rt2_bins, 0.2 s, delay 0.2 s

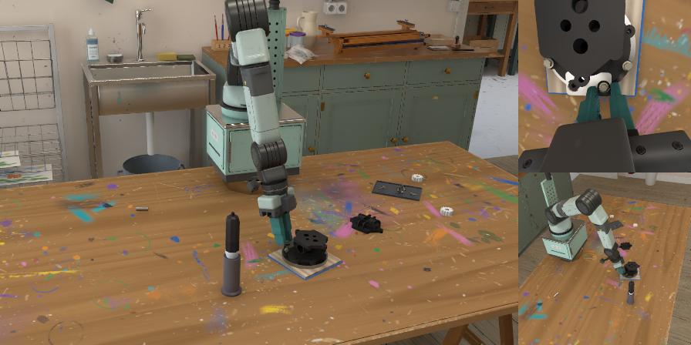R 436 -77 42, 22 14 -97, 52 -85 0, 17. Camera 1626 -619 775, -86 34 -39, 35 94 4

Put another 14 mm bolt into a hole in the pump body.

0 122 130 138 128 128 130 210
